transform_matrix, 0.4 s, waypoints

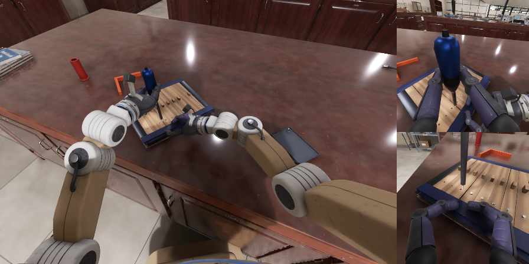R 571 34 33, 51 76 -40, 83 -55 0, 14, tips 0 -16 130, 0 15 130. L 589 47 192, 86 -47 -21, -45 -89 12, 14, tips 0 -9 150, 0 -39 157. Base. Head -8 50. Camera 105 -11 536, 63 -9 -77, -14 -99 0
right matrix: 0.224 0.833 0.506 0.571 0.337 -0.554 0.762 0.034 0.915 0.000 -0.404 0.033; gripper: 0.014; thumb: 0.000 -0.016 0.130; index: 0.000 0.015 0.130
left matrix: 0.238 -0.450 0.861 0.589 0.009 -0.885 -0.465 0.047 0.971 0.119 -0.206 0.192; gripper: 0.014; thumb: 0.000 -0.009 0.150; index: 0.000 -0.039 0.157
base: 0.000 0.000 0.000
head: -0.141 0.874

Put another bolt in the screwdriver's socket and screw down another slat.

right matrix: 0.223 0.833 0.507 0.571 0.338 -0.554 0.761 0.034 0.914 0.001 -0.405 0.033; index: 0.000 0.015 0.131
left matrix: 0.228 -0.358 0.906 0.593 -0.024 -0.932 -0.362 0.046 0.973 0.061 -0.221 0.187; gripper: 0.000; thumb: 0.005 -0.058 0.109; index: -0.005 0.027 0.138
head: -0.140 0.874
